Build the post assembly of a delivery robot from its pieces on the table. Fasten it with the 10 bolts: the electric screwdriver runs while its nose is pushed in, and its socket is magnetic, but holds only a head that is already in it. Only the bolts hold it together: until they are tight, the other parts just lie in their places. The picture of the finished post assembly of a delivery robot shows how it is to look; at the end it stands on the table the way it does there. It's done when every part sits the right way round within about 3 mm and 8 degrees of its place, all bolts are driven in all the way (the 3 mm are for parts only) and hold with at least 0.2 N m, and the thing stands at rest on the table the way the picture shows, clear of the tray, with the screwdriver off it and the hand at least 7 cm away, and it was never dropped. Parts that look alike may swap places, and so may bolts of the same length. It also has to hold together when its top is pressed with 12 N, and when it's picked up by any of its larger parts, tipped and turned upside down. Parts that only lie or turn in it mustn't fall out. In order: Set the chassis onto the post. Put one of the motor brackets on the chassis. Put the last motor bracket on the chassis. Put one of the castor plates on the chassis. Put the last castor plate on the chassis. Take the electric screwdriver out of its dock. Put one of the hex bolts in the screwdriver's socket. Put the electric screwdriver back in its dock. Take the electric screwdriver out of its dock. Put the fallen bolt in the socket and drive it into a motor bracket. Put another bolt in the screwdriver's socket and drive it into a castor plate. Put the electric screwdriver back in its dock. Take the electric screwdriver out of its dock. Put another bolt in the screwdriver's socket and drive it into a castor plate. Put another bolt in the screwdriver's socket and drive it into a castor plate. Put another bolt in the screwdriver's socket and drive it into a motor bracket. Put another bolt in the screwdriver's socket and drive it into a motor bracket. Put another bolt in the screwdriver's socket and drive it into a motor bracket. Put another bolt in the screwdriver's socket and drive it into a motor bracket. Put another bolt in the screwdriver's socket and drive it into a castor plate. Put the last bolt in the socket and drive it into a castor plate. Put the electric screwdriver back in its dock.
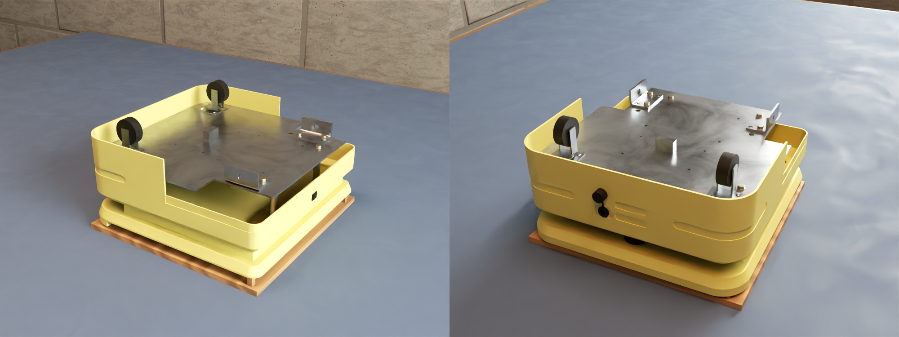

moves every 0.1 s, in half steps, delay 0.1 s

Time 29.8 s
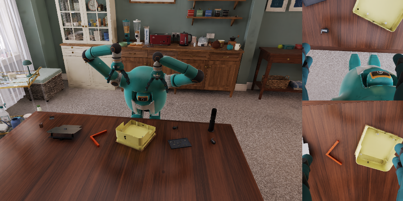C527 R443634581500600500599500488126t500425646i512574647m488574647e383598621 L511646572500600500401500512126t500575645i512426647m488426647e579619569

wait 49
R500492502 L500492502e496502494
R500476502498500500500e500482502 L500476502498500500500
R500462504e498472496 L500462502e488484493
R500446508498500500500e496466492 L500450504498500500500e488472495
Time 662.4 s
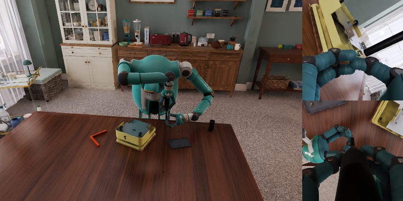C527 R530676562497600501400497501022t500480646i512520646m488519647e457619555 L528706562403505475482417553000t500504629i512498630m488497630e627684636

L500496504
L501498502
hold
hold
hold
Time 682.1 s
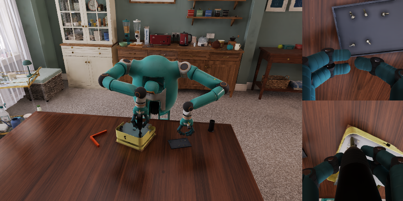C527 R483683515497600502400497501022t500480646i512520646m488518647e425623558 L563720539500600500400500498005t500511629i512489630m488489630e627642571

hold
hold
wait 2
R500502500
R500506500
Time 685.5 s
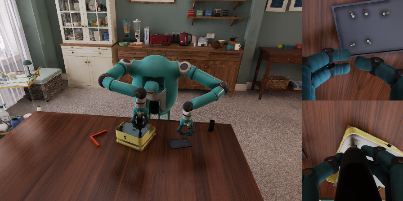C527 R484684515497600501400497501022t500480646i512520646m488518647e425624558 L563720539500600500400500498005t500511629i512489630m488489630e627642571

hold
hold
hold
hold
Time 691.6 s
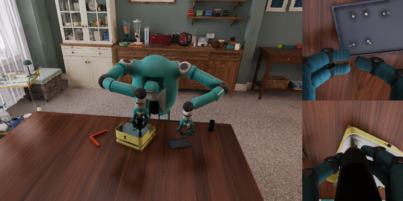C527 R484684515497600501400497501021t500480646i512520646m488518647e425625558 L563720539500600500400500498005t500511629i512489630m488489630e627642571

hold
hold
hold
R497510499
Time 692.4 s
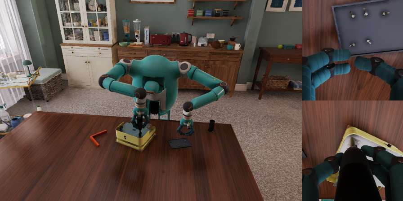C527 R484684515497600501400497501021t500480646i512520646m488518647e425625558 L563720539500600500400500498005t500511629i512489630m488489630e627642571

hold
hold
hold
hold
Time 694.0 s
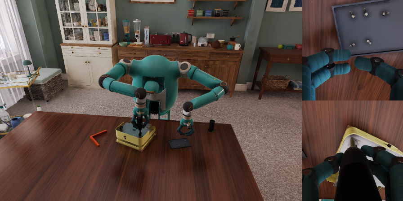C527 R484684515497600501400497501021t500480646i512520646m488518647e425625558 L563720539500600500400500498005t500511629i512489630m488489630e627642571

hold
hold
hold
hold
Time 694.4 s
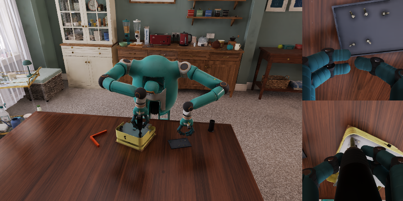C527 R484684515497600501400497501021t500480646i512520646m488518647e425625558 L563720539500600500400500498005t500511629i512489630m488489630e627642571

hold
hold
hold
R498512501
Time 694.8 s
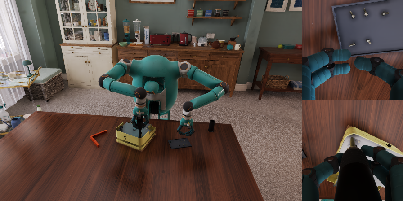C527 R484684515497600501400497501021t500480646i512520646m488518647e425625558 L563720539500600500400500498005t500511629i512489630m488489630e627642571

hold
hold
R497510499
hold
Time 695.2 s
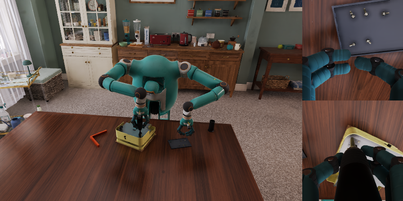C527 R484684515497600501400497501021t500480646i512520646m488518647e425625558 L563720539500600500400500498005t500511629i512489630m488489630e627642571

hold
hold
hold
hold
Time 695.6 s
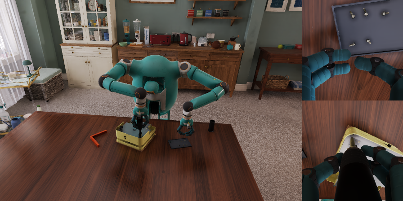C527 R484684515497600501400497501021t500480646i512520646m488518647e425625558 L563720539500600500400500498005t500511629i512489630m488489630e627642571

hold
hold
hold
hold
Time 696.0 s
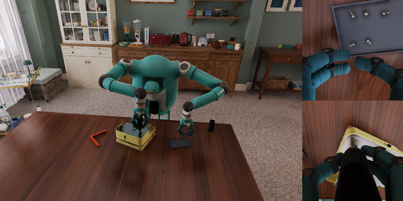C527 R484684515497600501400497501021t500480646i512520646m488518647e425625558 L563720539500600500400500498005t500511629i512489630m488489630e627642571

hold
R498506501
R497502499
R498500496
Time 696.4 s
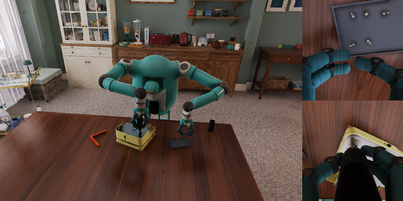C527 R484684515497600501400497501021t500480646i512520646m488518647e425625558 L563720539500600500400500498005t500511629i512489630m488489630e627642571

R498500496
R499498498
hold
hold
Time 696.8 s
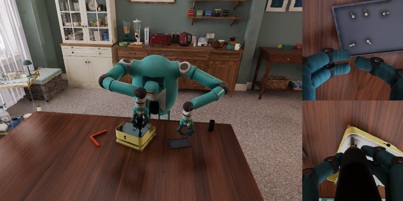C527 R484683515497600502400497501022t500480646i512520646m488518647e425625558 L563720539500600500400500498005t500511629i512489630m488489630e627642571

hold
hold
hold
hold
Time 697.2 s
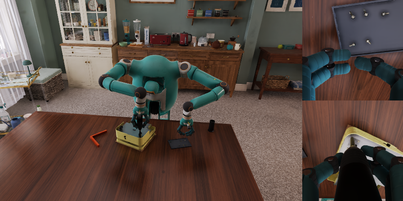C527 R483683515497600502400497501022t500480646i512520646m488518647e425625558 L563720539500600500400500498005t500511629i512489630m488489630e627642571

hold
hold
hold
R499504498
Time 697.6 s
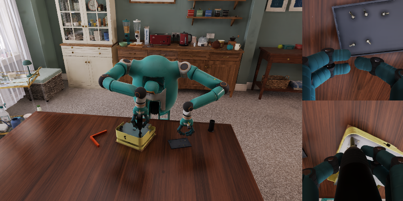C527 R483683515497600502400497501022t500480646i512520646m488518647e425625558 L563720539500600500400500498005t500511629i512489630m488489630e627642571

R500506500
R498508501
R498510501
hold
R498510501
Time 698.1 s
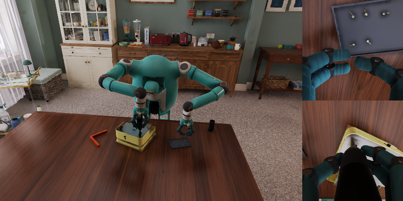C527 R483684515497600502400497501021t500480646i512520646m488518647e425625558 L563720539500600500400500498005t500511629i512489630m488489630e627642571

hold
hold
R498510501
hold
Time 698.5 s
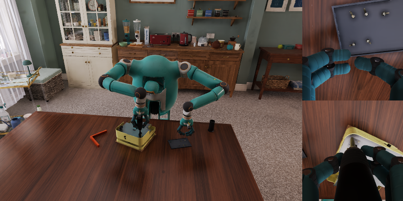C527 R484684515497600501400497501021t500480646i512520646m488518647e425625558 L563720539500600500400500498005t500511629i512489630m488489630e627642571

R496510502
hold
hold
R498510501
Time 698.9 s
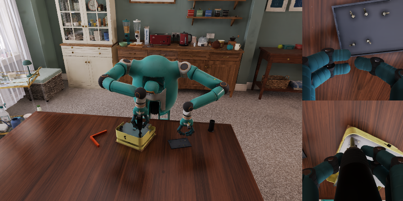C527 R483684515497600501400497501021t500480646i512520646m488518647e424625558 L563720539500600500400500498005t500511629i512489630m488489630e627642571

hold
R498512501
hold
hold
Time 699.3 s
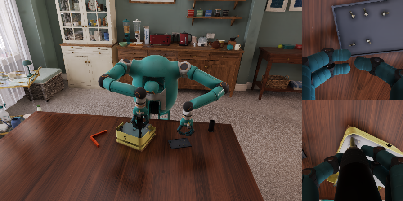C527 R484684515497600501400497501021t500480646i512520646m488518647e425625558 L563720539500600500400500498005t500511629i512489630m488489630e627642571

hold
R496510502
hold
hold
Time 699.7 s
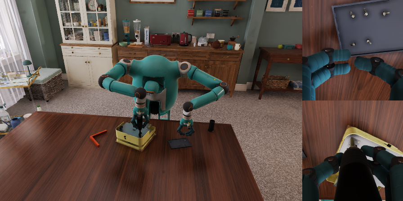C527 R483684515497600501400497501021t500480646i512520646m488518647e424625558 L563720539500600500400500498005t500511629i512489630m488489630e627642571

hold
hold
hold
R498512501
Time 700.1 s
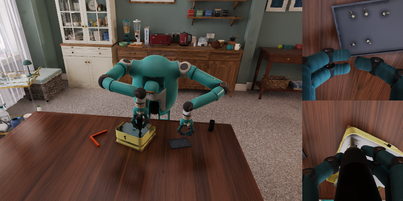C527 R483684515498600501400498501021t500480646i512520646m488518647e424625558 L563720539500600500400500498005t500511629i512489630m488489630e627642571

hold
hold
hold
hold
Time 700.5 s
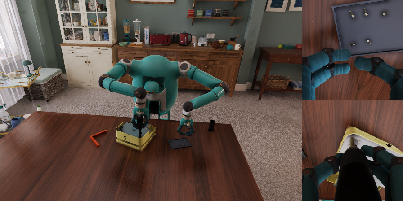C527 R483684515497600501400497501021t500480646i512520646m488518647e425625558 L563720539500600500400500498005t500511629i512489630m488489630e627642571

R498510501
hold
hold
hold
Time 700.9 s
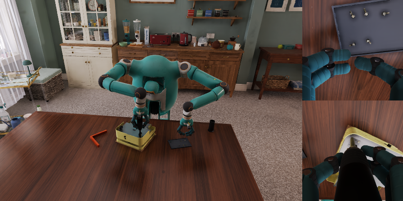C527 R484684515497600501400497501021t500480646i512520646m488518647e425625558 L563720539500600500400500498005t500511629i512489630m488489630e627642571

hold
hold
R496512502
hold
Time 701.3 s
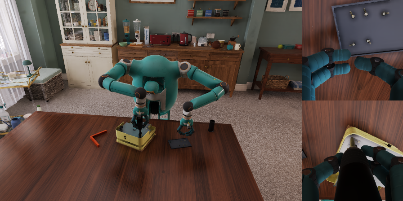C527 R484684515497600501400497501021t500480646i512520646m488518647e425625558 L563720539500600500400500498005t500511629i512489630m488489630e627642571

hold
hold
hold
hold
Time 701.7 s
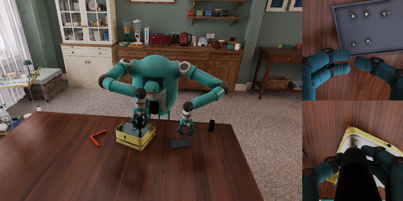C527 R483684515498600501400497501021t500480646i512520646m488518646e424625558 L563720539500600500400500498005t500511629i512489630m488489630e627642571

hold
hold
hold
R497510499
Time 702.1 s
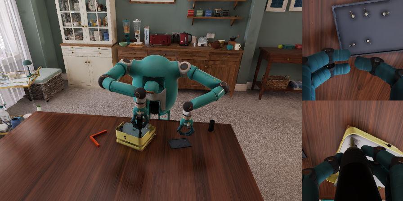C527 R483684515498600501400498501021t500480646i512520646m488518646e424625558 L563720539500600500400500498005t500511629i512489630m488489630e627642571

hold
R498512501
hold
hold
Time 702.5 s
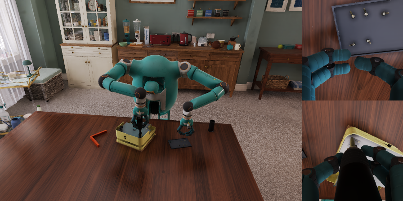C527 R483684515498600501400498501021t500480646i512520646m488518646e425626558 L563720539500600500400500498005t500511629i512489630m488489630e627642571

Rm500477490
hold
R496510502
hold
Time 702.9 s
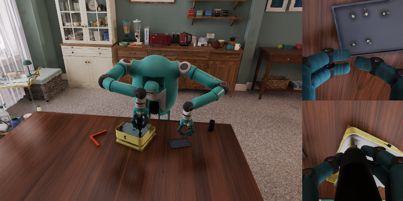C527 R483684515497600501400497501021t500480646i512520646m488518647e425625558 L563720539500600500400500498005t500511629i512489630m488489630e627642571

hold
hold
hold
hold
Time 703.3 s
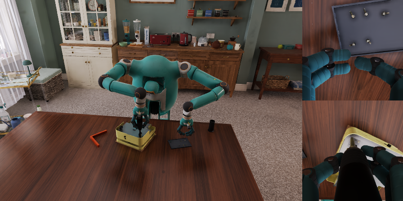C527 R483684515498600501400497501021t500480646i512520646m488518647e424625558 L563720539500600500400500498005t500511629i512489630m488489630e627642571

hold
hold
R498512501
hold
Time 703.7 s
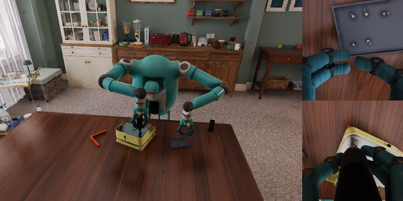C527 R483684515498600501400498501021t500480646i512520646m488518647e424625558 L563720539500600500400500498005t500511629i512489630m488489630e627642571

hold
hold
hold
hold
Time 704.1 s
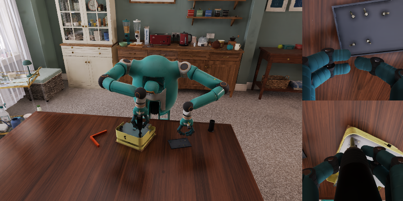C527 R483684515497600501400497501021t500480646i512520646m488518647e424625558 L563720539500600500400500498005t500511629i512489630m488489630e627642571

hold
hold
hold
R498510501
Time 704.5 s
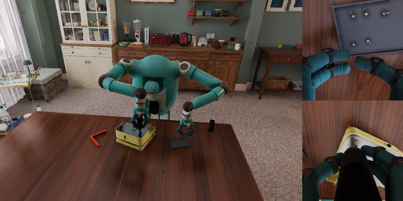C527 R483684515497600501400497501021t500480646i512520646m488518647e425625558 L563720539500600500400500498005t500511629i512489630m488489630e627642571

hold
hold
hold
hold
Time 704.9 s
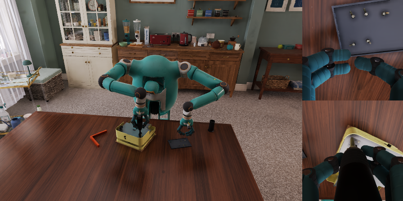C527 R483684515497600501400497501021t500480646i512520646m488518647e425625558 L563720539500600500400500498005t500511629i512489630m488489630e627642571

hold
hold
hold
hold
